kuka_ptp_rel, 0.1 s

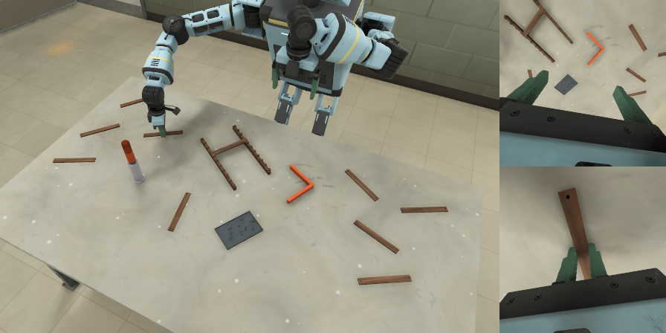R joints 100 61 -102 75 89 -65 73, 513 -481 12, 0 0 -100, 84 54 0, 20. L joints 134 17 -76 71 -77 115 -121, 527 103 450, 0 0 -100, 0 100 0, 110. Torso joints 430. Base. Camera 1371 359 1118, -58 -28 -76, -43 90 0

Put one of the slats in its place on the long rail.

R: PTP_REL {A1 0.99, A2 0.52, A3 0.26, A4 0.93, A5 -0.15, A6 -0.95, A7 0.37}
R: GRIP(0.0)
L: PTP_REL {A1 0.35, A2 0.30, A3 -0.39, A4 0.03, A5 1.31, A6 -0.91, A7 0.68}
L: GRIP(70.0)
SET_torso({t1 -2.1})
